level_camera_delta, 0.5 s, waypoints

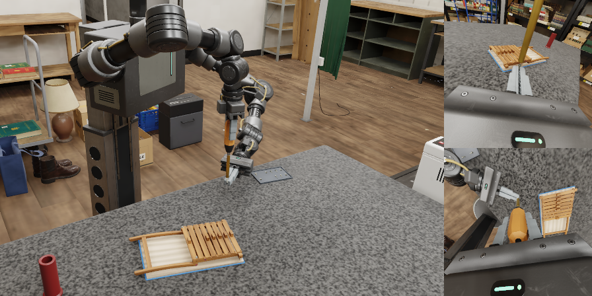R 54 544 1206, 0 100 0, 30 0 -95, 31. L 58 727 1217, -34 16 -93, -94 0 34, 2. Base. Camera 829, 2 44 90, 100 -5 0

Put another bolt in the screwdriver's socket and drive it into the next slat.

R501505502500500500469 L500500500500500500501 B500500500
